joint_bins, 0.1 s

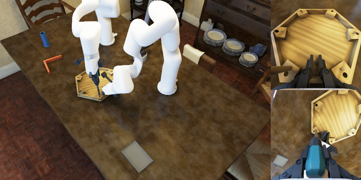R joints 42 22 8 93 -3 65 105, 439 108 204, 1 1 -100, -80 -59 -1, 34. L joints 39 10 -19 151 97 46 -153, 380 98 36, 6 -74 -67, -100 -8 0, 13. Camera 828 887 1084, -42 -48 -77, -75 66 0

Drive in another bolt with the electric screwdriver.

128 128 128 128 128 128 128 58 128 128 128 128 128 128 128 37
